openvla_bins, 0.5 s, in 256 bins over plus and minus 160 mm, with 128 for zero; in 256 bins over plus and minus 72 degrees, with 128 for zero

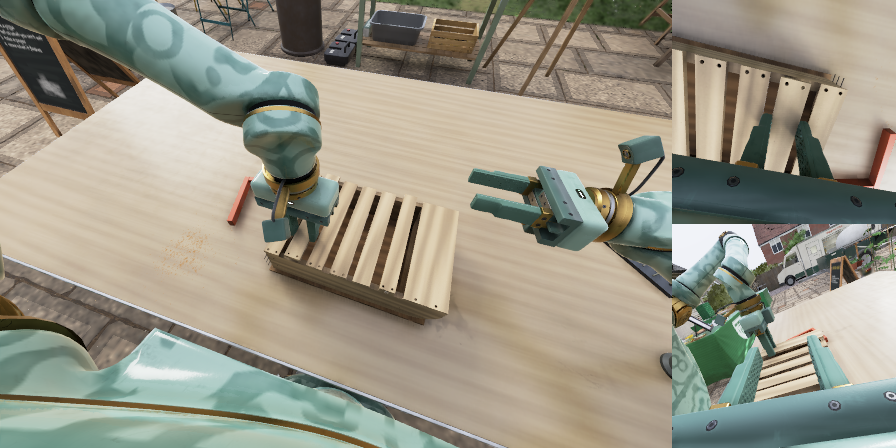R 201 -48 339, -95 -26 17, 30 -69 66, 50. L -56 12 422, -1 56 83, -94 -29 18, 27. Base. Head 18 57. Camera 459, 0 -55 -84

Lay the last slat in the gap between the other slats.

128 128 128 128 128 128 117 127 130 131 127 127 128 0 128 128 128 128 128
